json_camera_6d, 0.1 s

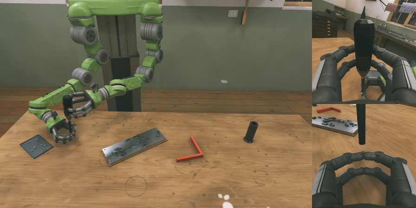R -421 172 967, 77 62 -17, -53 46 -71, 0, tips 18 -7 130, 18 6 131, -18 6 131, -18 -6 131. L -377 20 841, -74 40 -54, -66 -60 46, 27, tips 18 21 146, 18 -22 146, -18 -22 146, -18 21 146. Base. Camera 717, 1 -84 -55
{"right": {"position": [-0.421, 0.172, 0.967], "rotation": [0.362, -0.638, -0.680, -0.530, 0.459, -0.713], "gripper": 0.000, "thumb": [0.018, -0.007, 0.130], "index": [0.018, 0.006, 0.131], "middle": [-0.018, 0.006, 0.131], "ring": [-0.018, -0.006, 0.131]}, "left": {"position": [-0.377, 0.020, 0.841], "rotation": [0.139, -0.690, -0.710, -0.657, -0.601, 0.455], "gripper": 0.027, "thumb": [0.018, 0.021, 0.146], "index": [0.018, -0.022, 0.146], "middle": [-0.018, -0.022, 0.146], "ring": [-0.018, 0.021, 0.146]}, "base": [0.000, 0.000, 0.000]}

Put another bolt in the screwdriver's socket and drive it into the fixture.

{"right": {"position": [-0.419, 0.170, 0.965], "rotation": [0.284, -0.699, -0.656, -0.530, 0.456, -0.715], "gripper": 0.000, "thumb": [0.018, -0.001, 0.127], "index": [0.019, -0.003, 0.125], "middle": [-0.018, -0.004, 0.125], "ring": [-0.018, 0.004, 0.125]}, "left": {"position": [-0.377, 0.019, 0.840], "rotation": [0.140, -0.690, -0.710, -0.657, -0.601, 0.455], "gripper": 0.012, "thumb": [0.018, -0.009, 0.131], "index": [0.018, 0.022, 0.121], "middle": [-0.018, 0.020, 0.122], "ring": [-0.018, -0.021, 0.120]}, "base": [0.000, 0.000, 0.000]}
